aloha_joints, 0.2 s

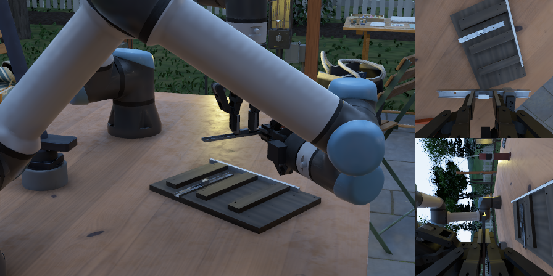R joints 5 42 80 32 35 -90, 508 -44 931, -64 77 0, 0 0 -100, 4. L joints 38 19 89 108 90 -12, 460 -60 960, 0 0 -100, 76 64 0, 30. Camera 687 -1263 1324, -23 92 -31, 97 24 0
[0.658, 0.332, 1.561, 1.893, 1.568, -0.212, 0.35, 0.095, 0.737, 1.391, 0.556, 0.604, -1.570, 0.04]

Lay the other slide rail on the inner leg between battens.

[0.658, 0.333, 1.560, 1.892, 1.568, -0.213, 0.07, 0.095, 0.737, 1.391, 0.556, 0.604, -1.569, 0.00]
